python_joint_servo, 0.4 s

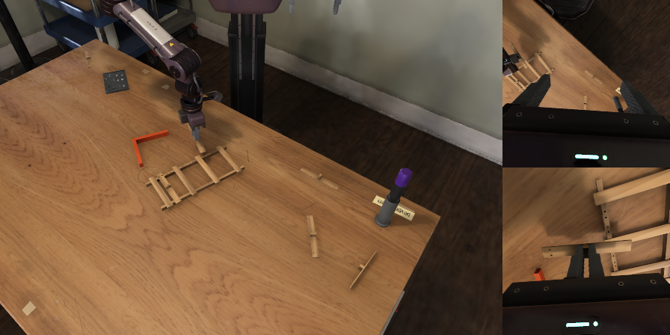R joints 83 32 -111 88 -66 -5 -149, 484 -152 77, 0 0 -100, 90 43 0, 7. L joints -13 146 43 115 -75 55 152, 395 203 487, 0 0 -100, 0 100 0, 110. Torso joints 778. Base. Camera 1413 60 964, -66 -2 -75, -3 100 1
right.servo_j([1.457, 0.551, -1.934, 1.535, -1.144, -0.084, -2.603])
right.gripper.move(0.007)
left.servo_j([-0.222, 2.550, 0.750, 2.003, -1.306, 0.964, 2.647])
left.gripper.move(0.110)
torso.move(0.778)
base.move(0.000, 0.000, 0.000)

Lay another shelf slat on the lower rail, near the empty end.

right.servo_j([1.447, 0.270, -1.954, 1.159, -1.135, 0.044, -2.816])
right.gripper.move(0.000)
left.servo_j([-0.220, 2.548, 0.750, 2.004, -1.307, 0.965, 2.647])
